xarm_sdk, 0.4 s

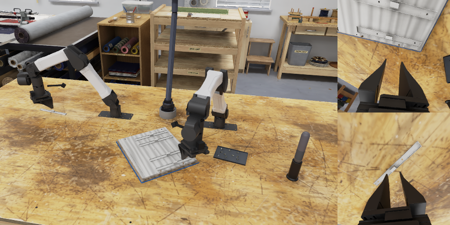R 102 -677 45, 0 0 -100, 68 73 0, 30. L 464 159 80, 11 -3 -99, -61 78 -9, 37. Camera 1373 222 798, -86 -14 -49, -17 99 2
right.set_servo_cartesian([102.4, -677.1, 45.0, -179.8, -0.1, 137.1])
right.set_gripper_position(337)
left.set_servo_cartesian([463.7, 158.7, 79.5, -175.0, 3.7, -141.7])
left.set_gripper_position(415)

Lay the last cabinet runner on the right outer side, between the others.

right.set_servo_cartesian([99.9, -676.5, 49.3, -179.6, 0.2, 108.0])
right.set_gripper_position(281)
left.set_servo_cartesian([482.7, 244.5, 105.2, -168.4, 12.9, -140.0])
left.set_gripper_position(503)
